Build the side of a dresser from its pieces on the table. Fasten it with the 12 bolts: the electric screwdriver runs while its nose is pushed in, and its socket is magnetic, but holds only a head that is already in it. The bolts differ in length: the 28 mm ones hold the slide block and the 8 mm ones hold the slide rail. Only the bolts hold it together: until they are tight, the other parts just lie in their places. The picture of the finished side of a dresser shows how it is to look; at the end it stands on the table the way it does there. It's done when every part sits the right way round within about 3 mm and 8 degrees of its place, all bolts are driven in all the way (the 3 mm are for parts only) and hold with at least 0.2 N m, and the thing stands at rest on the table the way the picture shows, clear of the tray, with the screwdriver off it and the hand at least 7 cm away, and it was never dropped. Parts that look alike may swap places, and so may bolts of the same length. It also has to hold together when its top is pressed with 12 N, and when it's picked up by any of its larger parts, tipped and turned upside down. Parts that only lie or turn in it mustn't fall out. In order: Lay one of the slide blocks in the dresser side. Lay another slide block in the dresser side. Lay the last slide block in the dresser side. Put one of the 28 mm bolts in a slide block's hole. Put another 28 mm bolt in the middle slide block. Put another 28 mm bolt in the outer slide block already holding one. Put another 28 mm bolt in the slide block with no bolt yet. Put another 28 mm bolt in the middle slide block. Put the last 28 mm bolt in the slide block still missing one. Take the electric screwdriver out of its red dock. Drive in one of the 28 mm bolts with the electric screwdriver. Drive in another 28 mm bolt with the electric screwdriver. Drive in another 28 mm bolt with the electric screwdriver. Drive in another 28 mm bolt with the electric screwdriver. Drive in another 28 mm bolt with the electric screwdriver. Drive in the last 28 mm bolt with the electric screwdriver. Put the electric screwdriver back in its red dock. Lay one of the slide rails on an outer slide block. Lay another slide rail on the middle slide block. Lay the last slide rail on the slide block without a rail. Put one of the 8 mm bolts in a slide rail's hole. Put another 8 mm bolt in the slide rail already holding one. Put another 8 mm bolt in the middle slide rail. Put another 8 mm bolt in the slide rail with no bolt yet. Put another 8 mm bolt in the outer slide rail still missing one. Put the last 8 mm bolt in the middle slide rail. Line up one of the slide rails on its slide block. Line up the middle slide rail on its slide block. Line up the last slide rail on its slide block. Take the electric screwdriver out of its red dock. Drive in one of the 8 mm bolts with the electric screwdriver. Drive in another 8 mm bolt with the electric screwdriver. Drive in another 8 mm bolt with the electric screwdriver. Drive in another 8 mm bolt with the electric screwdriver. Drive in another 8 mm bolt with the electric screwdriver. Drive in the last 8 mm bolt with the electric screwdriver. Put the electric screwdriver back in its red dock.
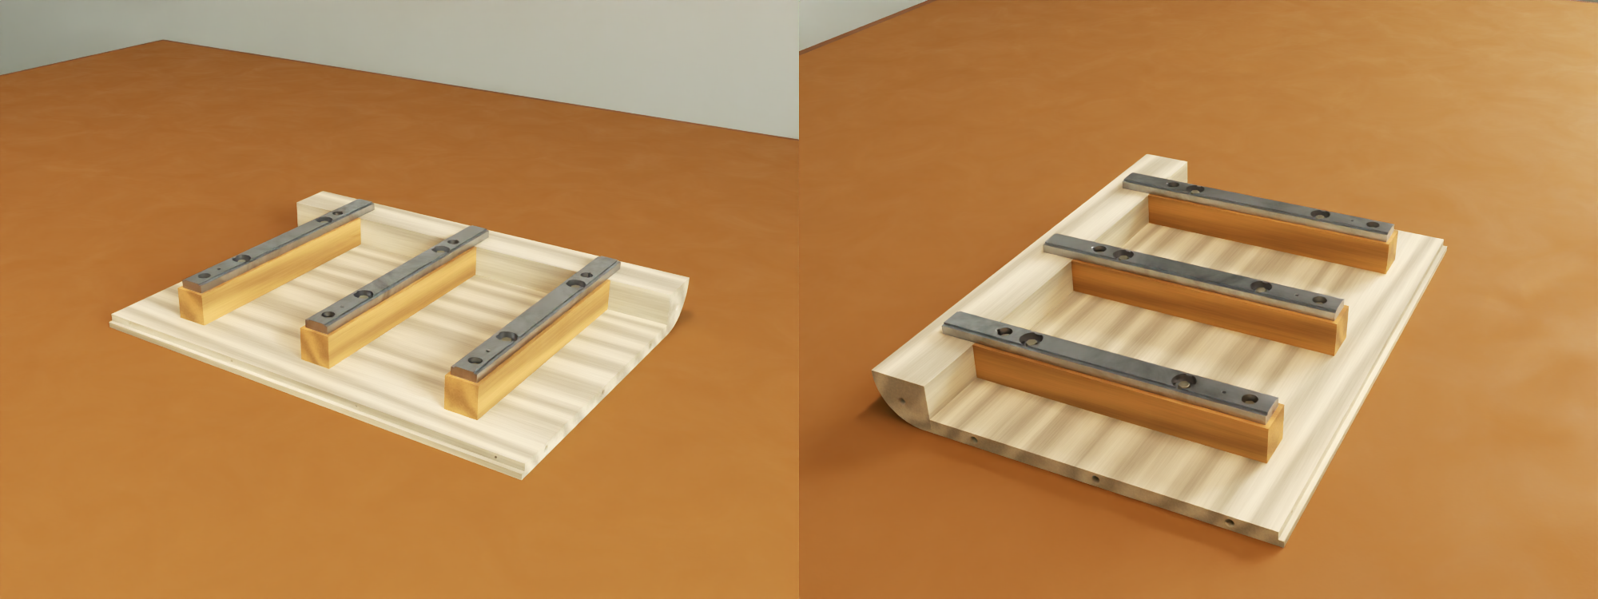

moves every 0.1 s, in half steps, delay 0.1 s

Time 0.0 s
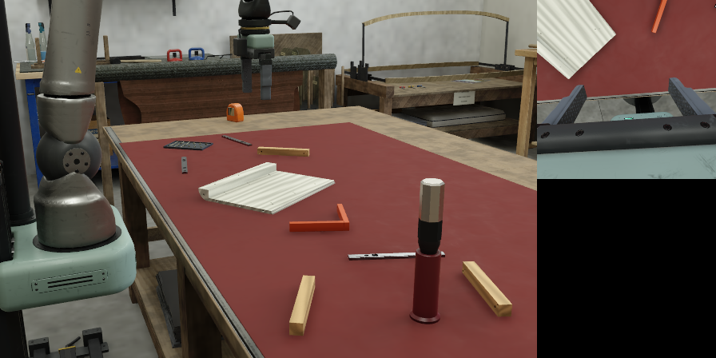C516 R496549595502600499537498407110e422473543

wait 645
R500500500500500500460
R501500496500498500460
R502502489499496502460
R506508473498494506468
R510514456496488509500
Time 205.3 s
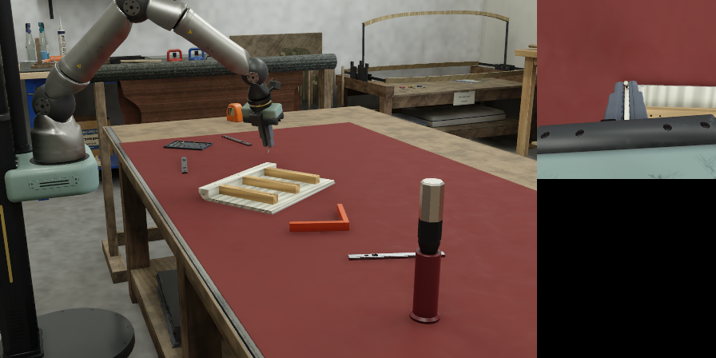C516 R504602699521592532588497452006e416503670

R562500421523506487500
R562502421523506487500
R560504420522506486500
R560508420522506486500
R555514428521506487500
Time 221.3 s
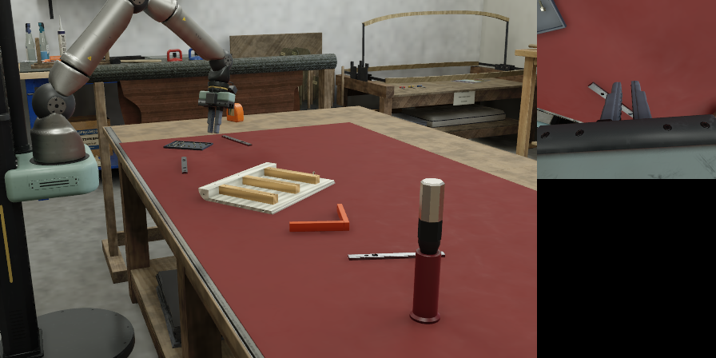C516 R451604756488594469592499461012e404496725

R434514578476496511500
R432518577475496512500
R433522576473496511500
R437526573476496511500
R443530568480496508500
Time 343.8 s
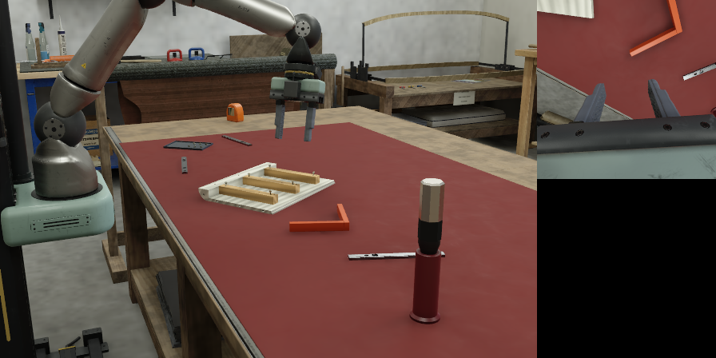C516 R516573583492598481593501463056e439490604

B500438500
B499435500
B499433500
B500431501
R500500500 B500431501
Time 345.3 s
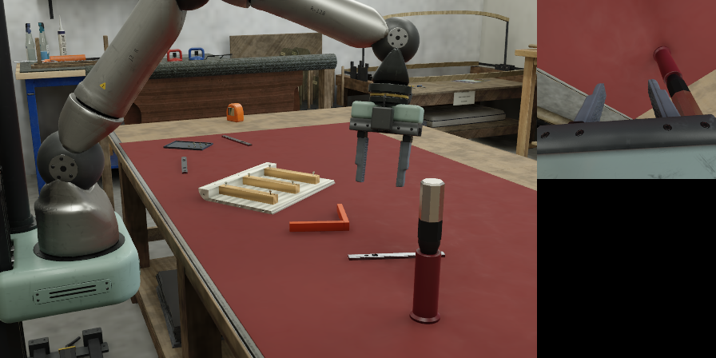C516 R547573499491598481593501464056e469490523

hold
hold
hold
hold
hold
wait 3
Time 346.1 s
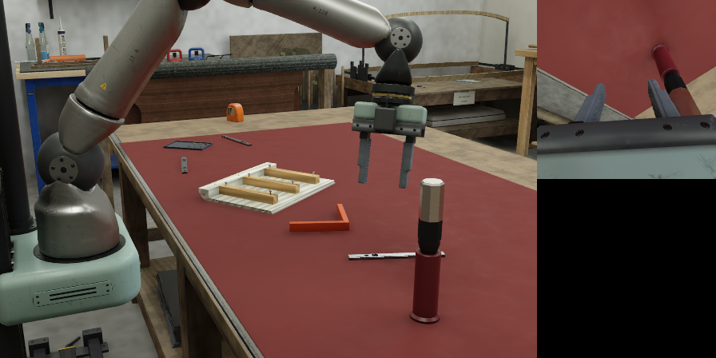C516 R548573499491598481593501464056e469490523

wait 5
R500496500
R501492498
R504478493504504498500
R512462486508508496500
R517448478512512493500
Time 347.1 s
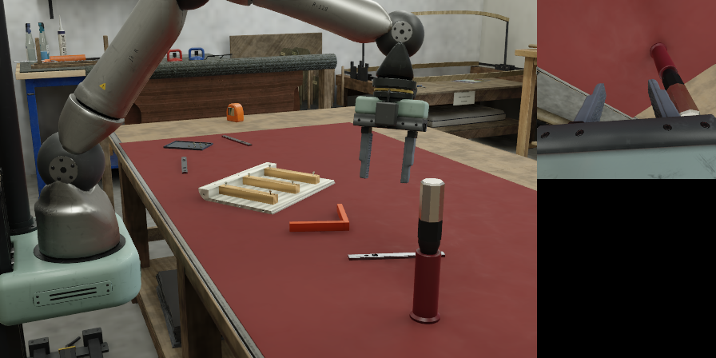C516 R549568497493598484592500461056e469490521

R525440473516516491500
R530442465519520489500
R534450460521522487500
R535468458522522486500
R535486461520522484500
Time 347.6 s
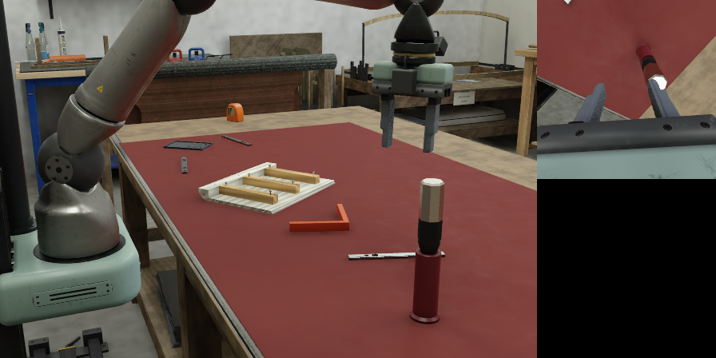C516 R557554488502600502583499445056e472493512

R532506463517522485500
R527526470514518486500
R520534477509512489500
R512534486506508494500
R504526493
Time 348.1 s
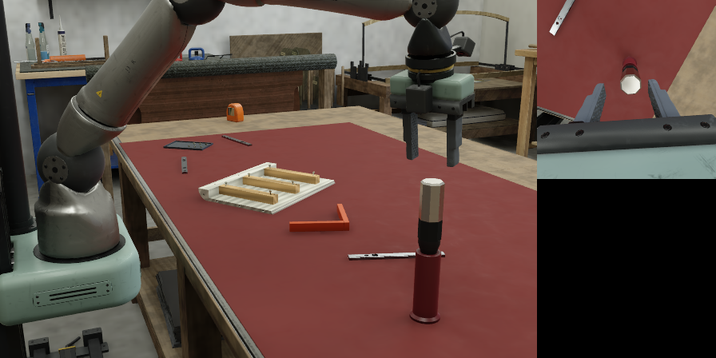C516 R564560481513598512574498433056e474496506

R501514498501500498500
R500506500
hold
hold
R500500500
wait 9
R500504500
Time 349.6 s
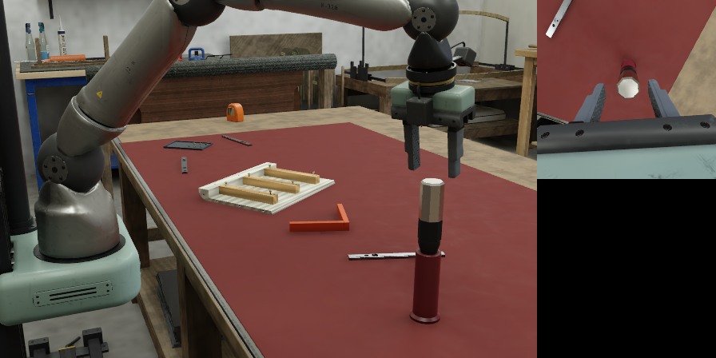C516 R564562481514598513574498433056e474496505

R501508498
R503520499
R503534499
R502542501
R500546500
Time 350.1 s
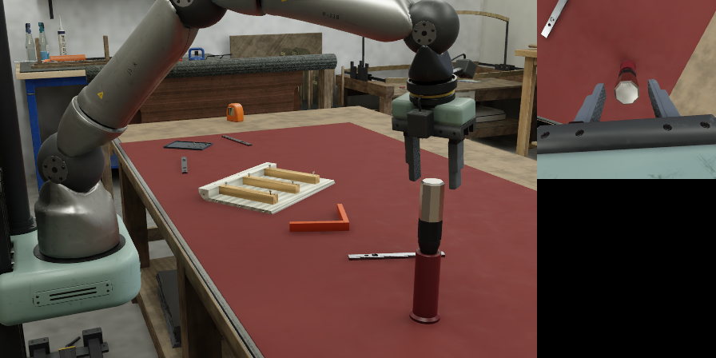C516 R565569481514598513574498433056e476497505

R501546498
R501544498
R500534500
R500520500
R500510500
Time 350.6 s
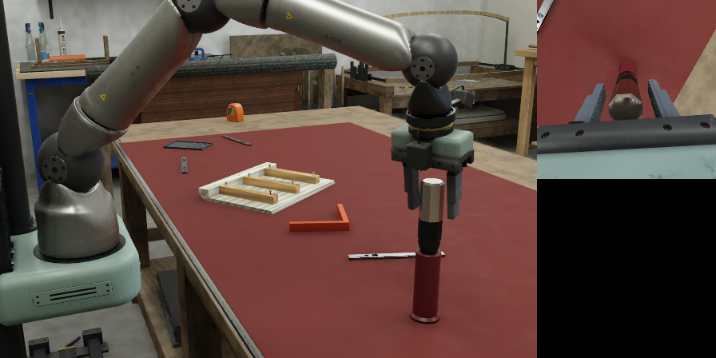C516 R565579480514598513574498433056e477499505

hold
R500500500
R500500500500500500460
R500500500500500500460
R500500500500500500460
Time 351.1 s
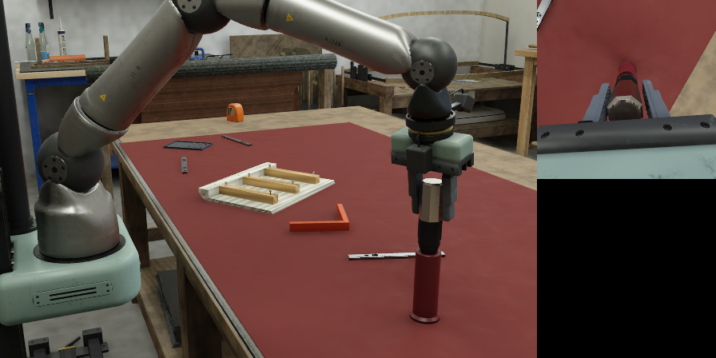C516 R565579481514598513574498433033e477499505

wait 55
R501496498
R500492500
R500476500
R500460500
R498440499
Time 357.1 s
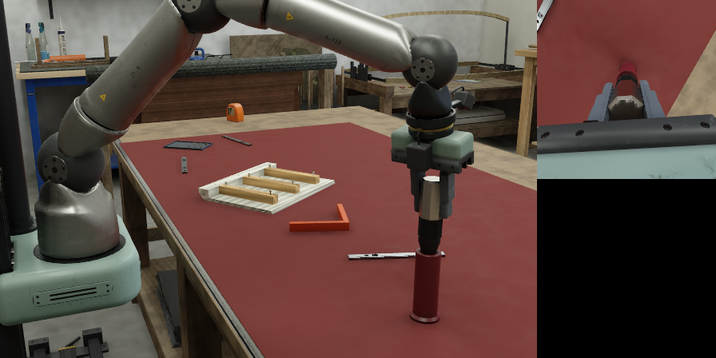C516 R565576480514598513574498433033e477498505

R498426499
R498416499
R501416498
R497412501500502500500
R492412504500506500500
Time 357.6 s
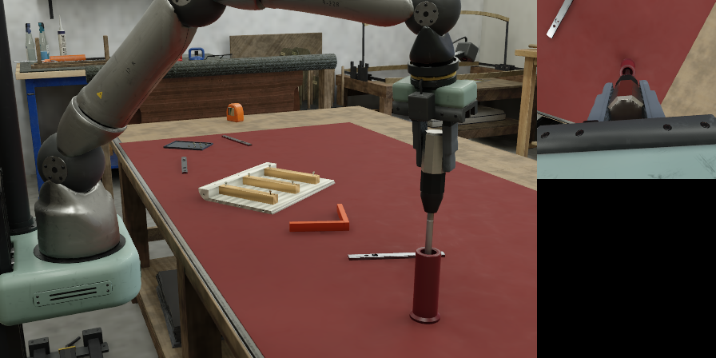C516 R565555480514598513574498433033e474496505

R486426510500510500500
R481444514500512500500
R482468512499510502500
R486486507499508502500
R495498504500504500500
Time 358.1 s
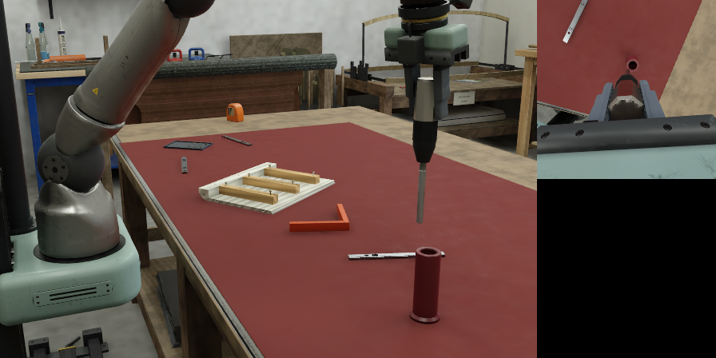C516 R561540483515598511567498426033e470492507

hold
hold
hold
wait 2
B500504500
B500511500
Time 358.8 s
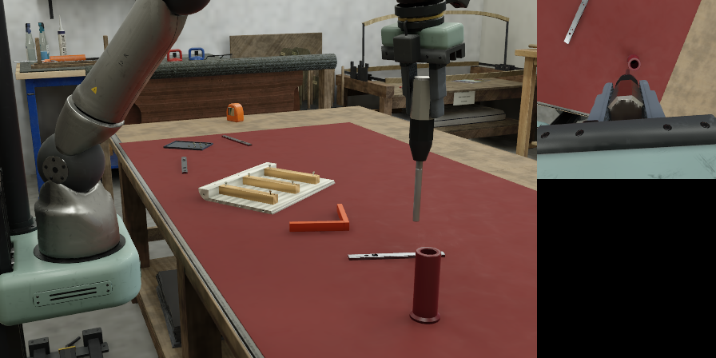C516 R561541483515598511567498425033e469491508

B500519500
B500526500
B500533500
B500539500
B501545500
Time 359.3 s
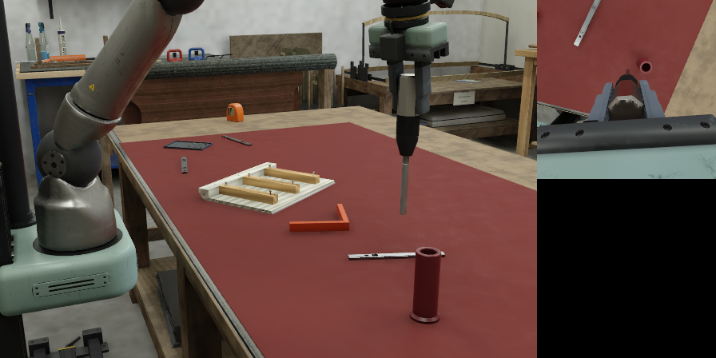C516 R556541496515598511567498425033e464491522

B501550500
R499498502 B500556500
B500560500
B501563500
B501566500
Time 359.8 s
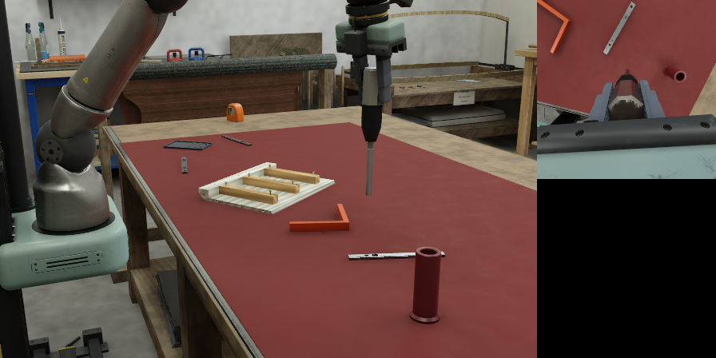C516 R545540524515598511567498425033e453491551

B500569500
B501570500
B501571500
B500571500
B501570500
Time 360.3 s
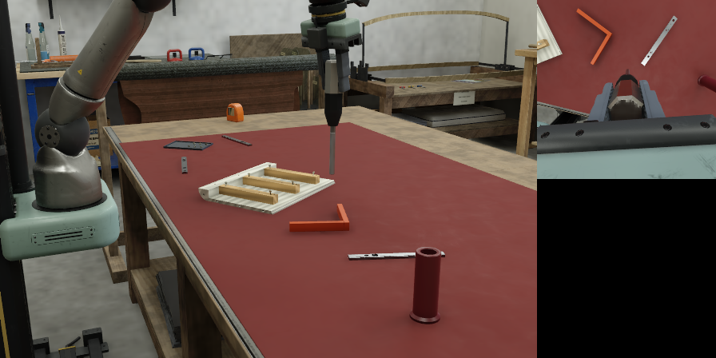C516 R531541560515598511567498426033e439491588

B501568500
B500566500
B501564500
B501560500
B500555500
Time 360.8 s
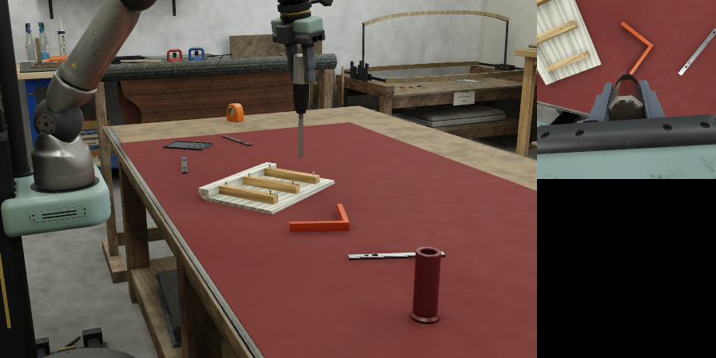C516 R519540594515598511567498425033e426491621

B500549500
B501544500
B501539500
B500533500
B500525500
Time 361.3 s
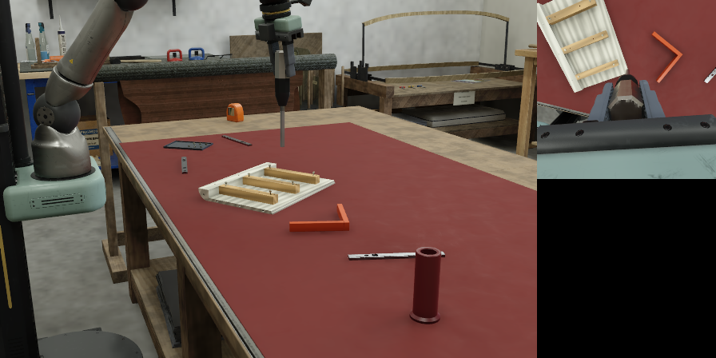C516 R510541618515598511567498425033e418491643

B500518500
B500511500
hold
hold
hold
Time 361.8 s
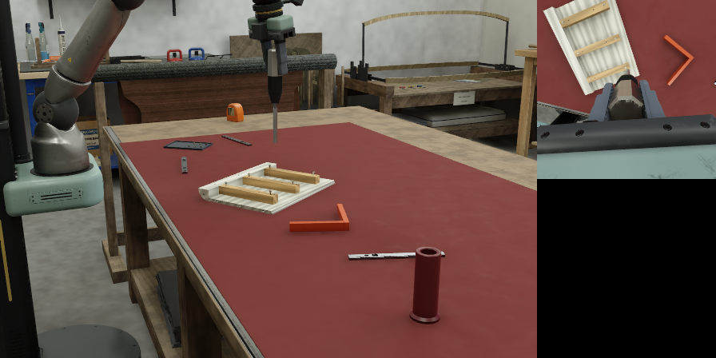C516 R507541624515598511567498425033e416491648

hold
hold
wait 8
R500500500
R497508501
R496524502500502500500
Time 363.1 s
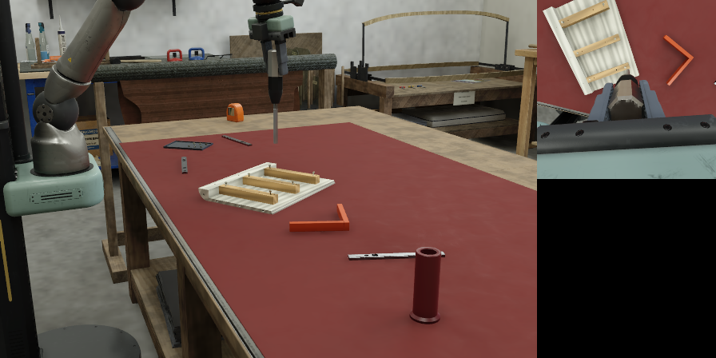C516 R507542624515598511567498425033e416491648

R492550504500504500500
R491574506500504500500
R492586504499504502500
R493586503499504502500
R496568502
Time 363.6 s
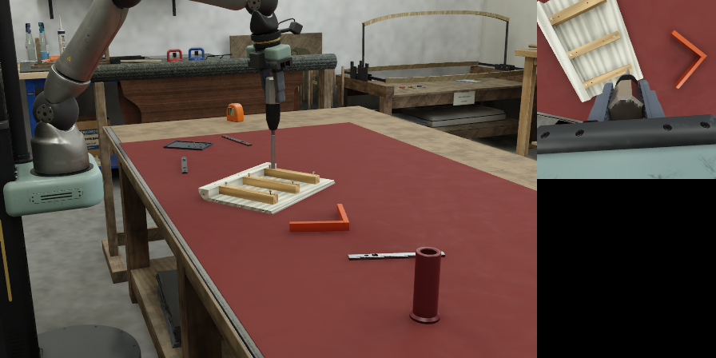C516 R506562625515598510564498423033e415490650

R496546502
R499524502
R500510500
hold
hold
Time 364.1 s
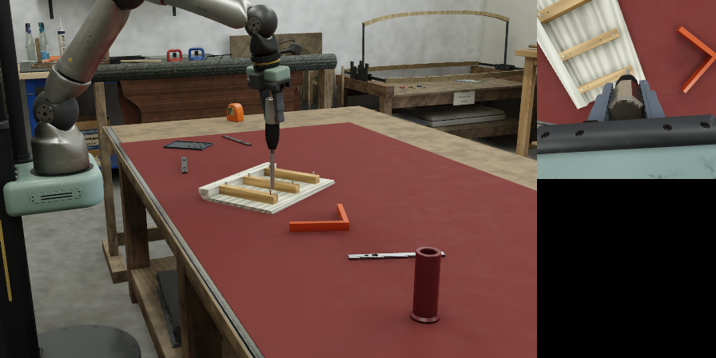C516 R505569625515598510564498423033e416491649

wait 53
R498500499
R497502498
R495502497
R493502496
R493504496
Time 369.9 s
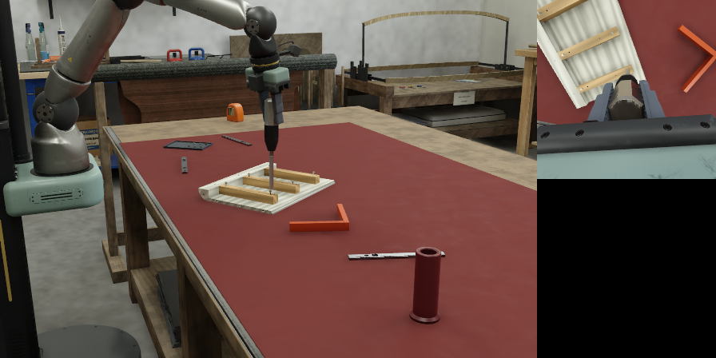C516 R504570624515598510564498423033e416491649

R497504498
R498504499
R500504500
R500504500
R500502500
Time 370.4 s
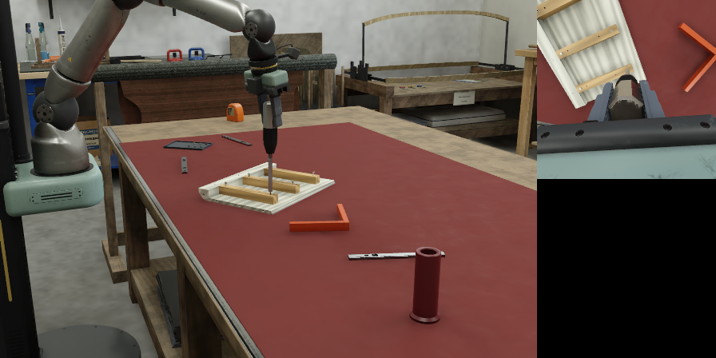C516 R504571624515598510564498423033e416491649

R500504500
R500506500
R502508501
R502508501
R502508501
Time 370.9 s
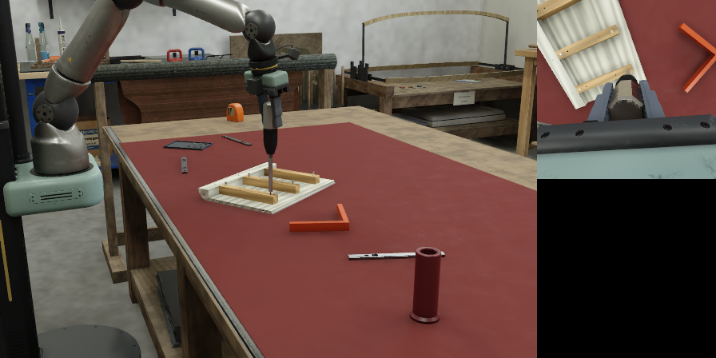C516 R504572624515598510564498423033e416491649

R500510500
R502512501
R501508498
R500508500
hold
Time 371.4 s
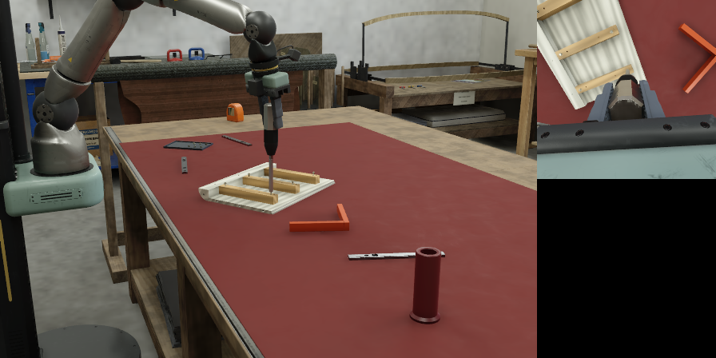C516 R504572624515598510564498423033e416491649

R500510500
hold
hold
R500510500
hold
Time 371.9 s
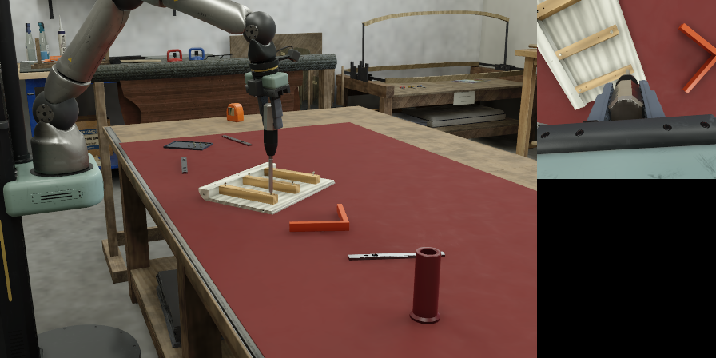C516 R504572624515598510564498423033e416491649

R500510500
hold
R500510500
R500512500
hold
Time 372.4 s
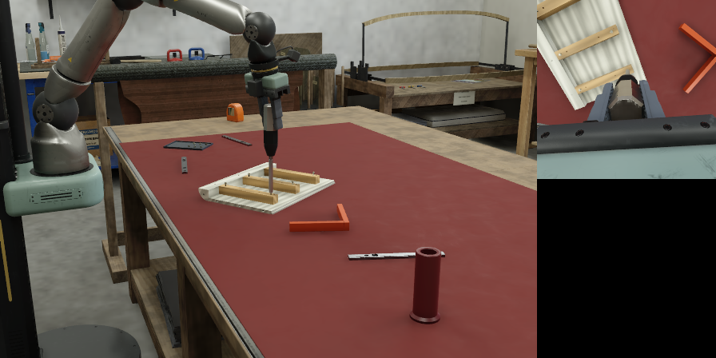C516 R504573624515598510564498423033e416491649

hold
R500512500
hold
R500512500
hold
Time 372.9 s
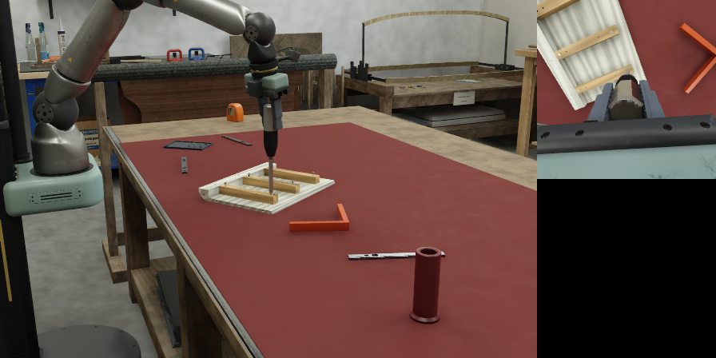C516 R504573624515598510564498423033e416491649

R500512500
hold
R500514500
hold
hold
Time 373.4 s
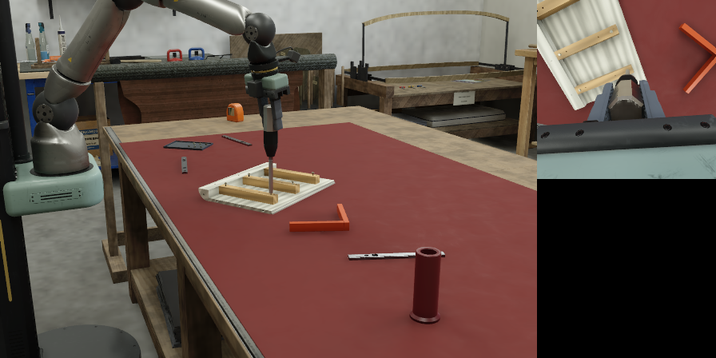C516 R504573624515598510564498423033e416491649

hold
R500514500
hold
R500516500
hold
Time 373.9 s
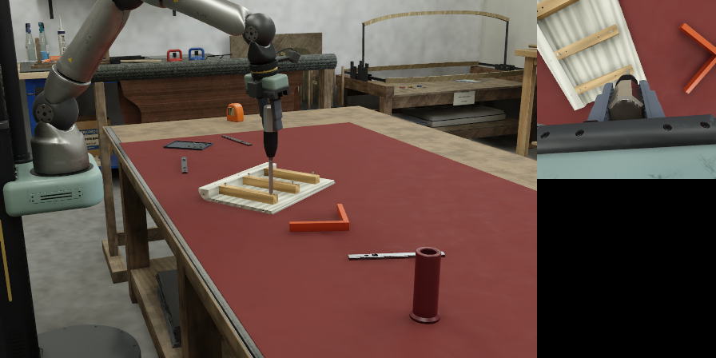C516 R504573624515598510564498423033e416491649

hold
R500516500
R502516501
hold
hold
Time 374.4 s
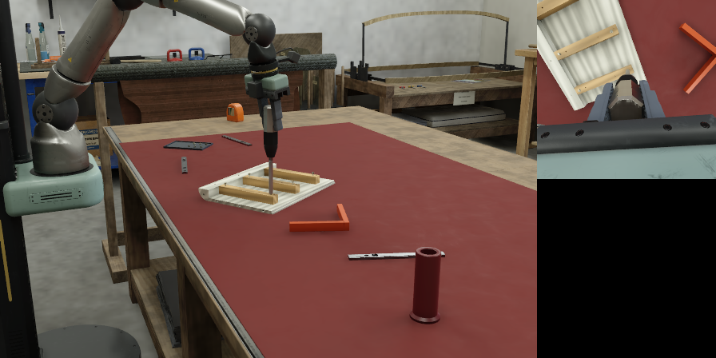C516 R504574624515598510564498423033e416491649

R500516500
hold
hold
hold
hold
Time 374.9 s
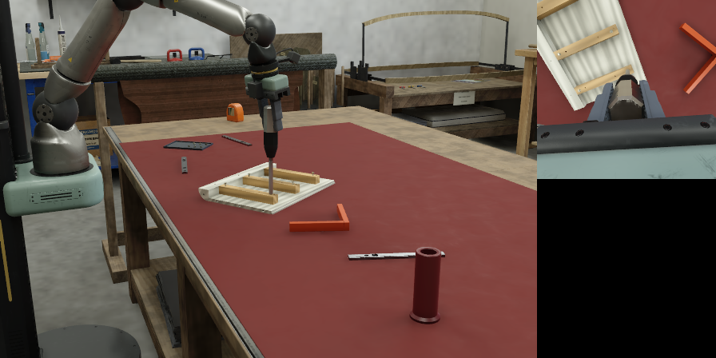C516 R504574624515598510564498423033e416491649

hold
hold
hold
hold
hold
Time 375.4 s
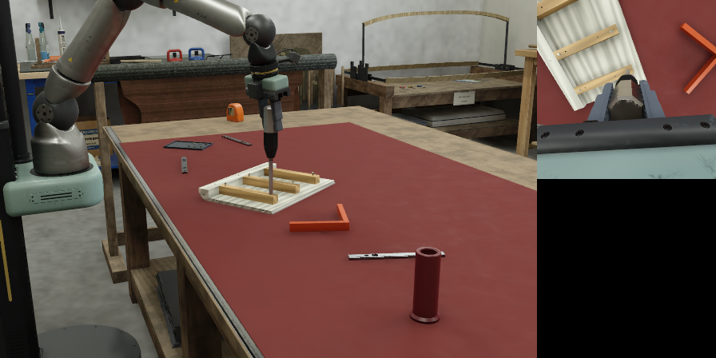C516 R504574624515598510564498423033e416491649

hold
hold
R500512500500502500500
hold
hold
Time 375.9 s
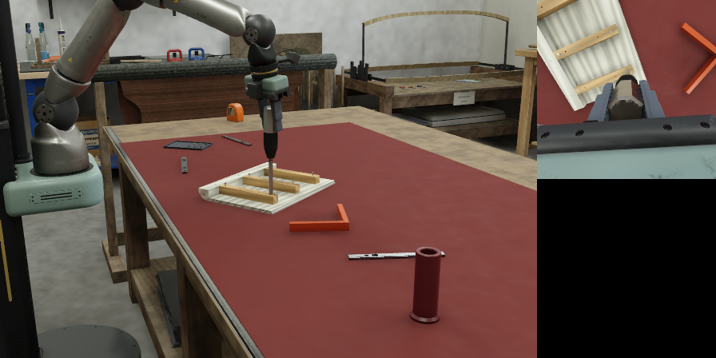C516 R504574624515598510563498423033e416491649

hold
hold
hold
hold
hold
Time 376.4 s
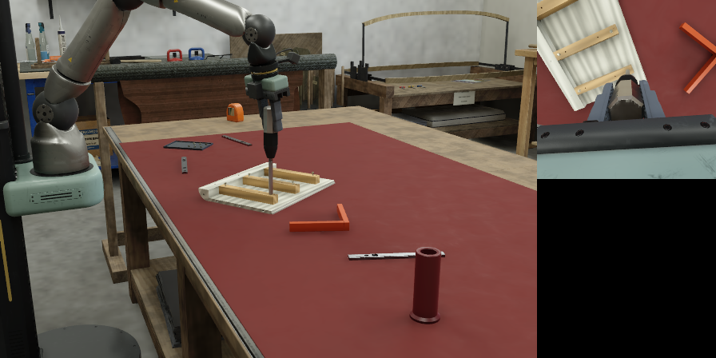C516 R504574624515598510563498423033e416491649

hold
hold
hold
hold
hold
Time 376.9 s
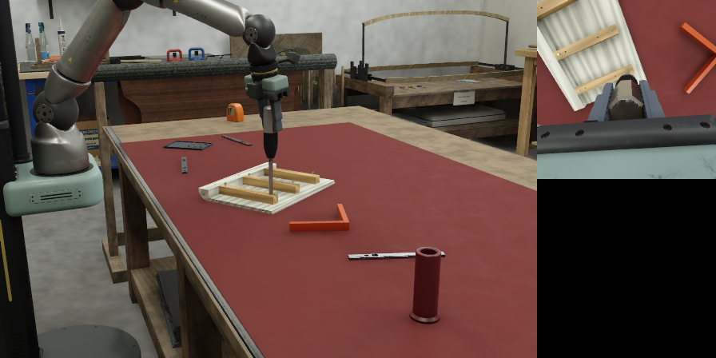C516 R504574624515598510563498423033e416491649

hold
hold
hold
hold
hold
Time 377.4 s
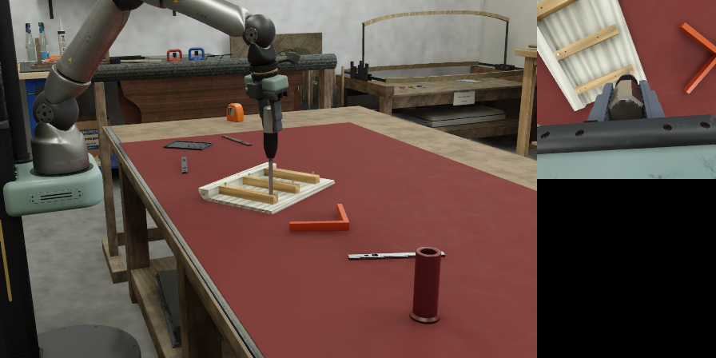C516 R504574624515598510563498423033e416491649

hold
hold
hold
hold
hold
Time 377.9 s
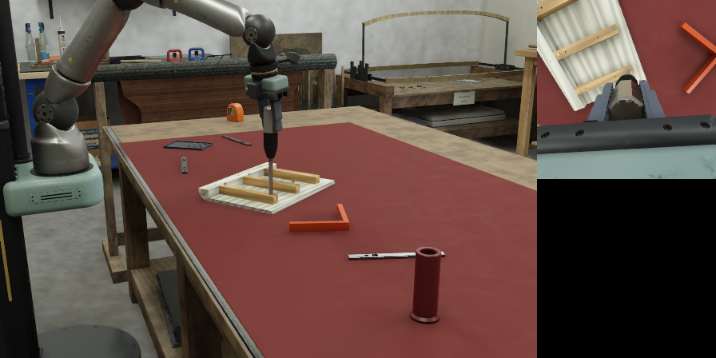C516 R504574624515598510563498423033e416491649

hold
hold
hold
hold
hold
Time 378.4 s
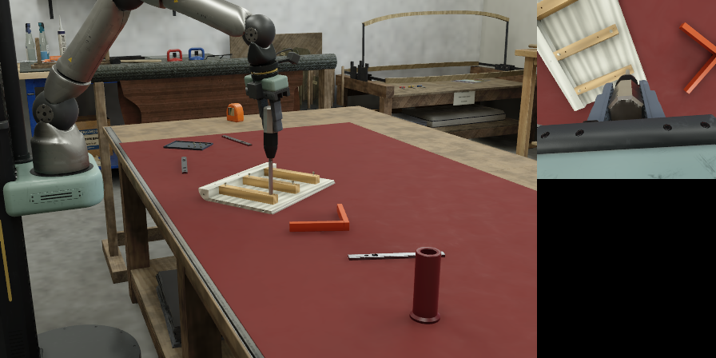C516 R504574624515598510563498423033e416491649

hold
hold
hold
hold
hold
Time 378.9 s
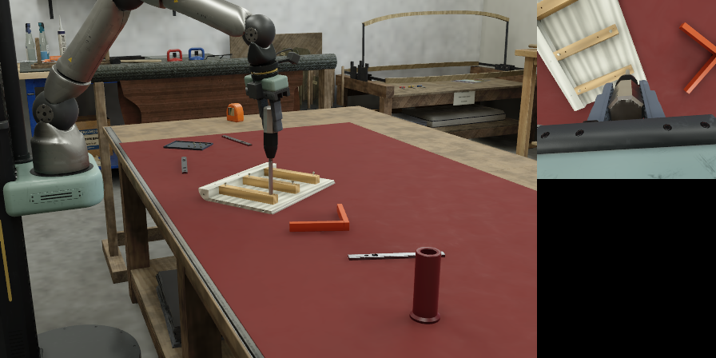C516 R504574624515598510563498423033e416491649

hold
hold
hold
hold
hold
